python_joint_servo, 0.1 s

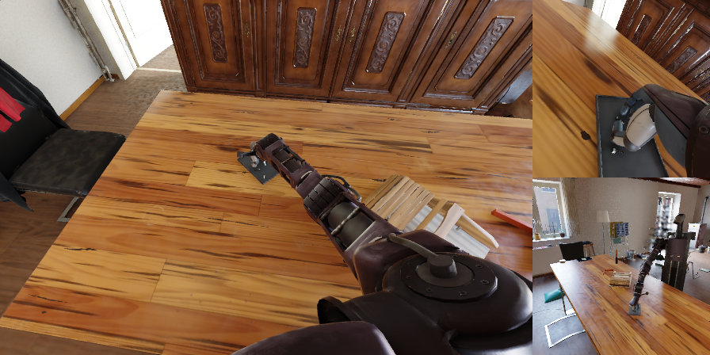R joints 41 19 -31 47 24 -43 35, 647 -212 4, 6 20 -98, 95 -31 0, 6, tips 15 26 91, 15 52 92, 5 36 62, -8 34 56, -18 33 50. Torso joints 698. Base. Head -24 53. Camera 119 -32 650, 55 -24 -80, -41 -91 0
arm.servo_j([0.724, 0.327, -0.540, 0.817, 0.422, -0.751, 0.603])
arm.gripper.move(0.006)
arm.move_thumb(0.015, 0.026, 0.091)
arm.move_index(0.015, 0.052, 0.092)
arm.move_middle(0.005, 0.036, 0.062)
arm.move_ring(-0.008, 0.034, 0.056)
arm.move_little(-0.018, 0.033, 0.050)
torso.move(0.698)
base.move(0.000, 0.000, 0.000)
head.move(-0.419, 0.926)

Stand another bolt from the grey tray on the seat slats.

arm.servo_j([0.727, 0.324, -0.541, 0.806, 0.424, -0.743, 0.598])
arm.gripper.move(0.005)
arm.move_middle(0.005, 0.037, 0.062)
